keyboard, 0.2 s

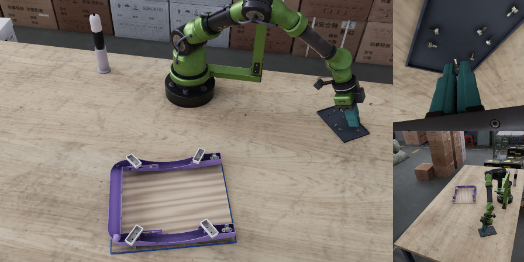R 487 925 955, 38 90 -21, 50 -1 87, 7. Camera 961, 0 71 70, 100 0 0

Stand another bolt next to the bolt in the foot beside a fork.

> d3 r1 s9 e7
